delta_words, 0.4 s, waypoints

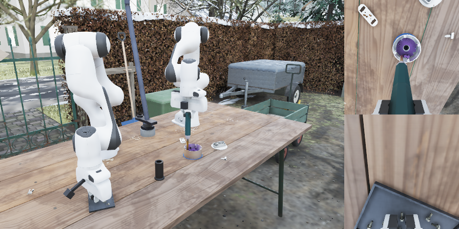R -308 598 823, 0 100 1, -73 0 68, 9. L 82 389 1224, 0 100 0, 84 0 -54, 28. Camera 1387, 0 30 95, 100 0 0

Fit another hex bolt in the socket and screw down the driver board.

R left 1 down 7 tipaway 0 open 1 L up 1 near 1 close 27
